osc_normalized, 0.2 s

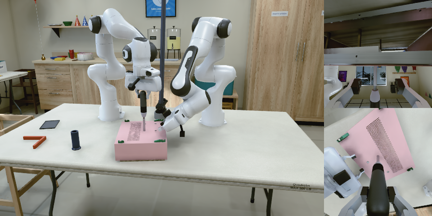R 495 -3 286, 0 0 -100, -34 -94 0, 33. L 501 92 132, 2 -82 -58, 100 2 0, 60. Camera 1748 316 617, -94 -17 -29, -17 99 -1

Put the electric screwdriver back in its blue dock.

[0.000, 0.004, 0.072, 0.000, 0.000, 0.000, 1.00, 0.000, 0.000, 0.000, 0.000, 0.000, 0.000, -0.50]
